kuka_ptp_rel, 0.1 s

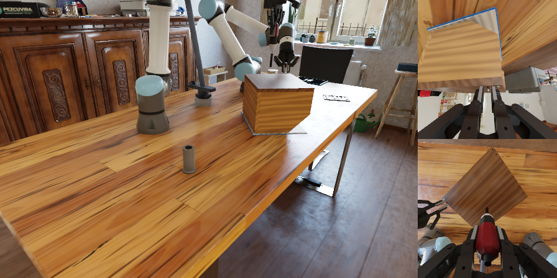R joints 36 6 73 78 90 33, 407 -1 420, 0 -1 -100, 6 -100 1, 30. L joints -17 -35 149 128 40 109, 395 190 230, 39 -68 -62, 87 49 1, 13. Camera 989 -1130 489, -58 69 -43, 76 64 1

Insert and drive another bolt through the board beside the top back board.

R: PTP_REL {A1 0.34, A2 0.47, A3 -0.38, A4 0.09, A5 0.00, A6 0.34}
R: GRIP(20.0)
L: PTP_REL {A1 -0.35, A2 -0.48, A3 -0.43, A4 -1.31, A5 -0.09, A6 -0.52}
L: GRIP(13.2)
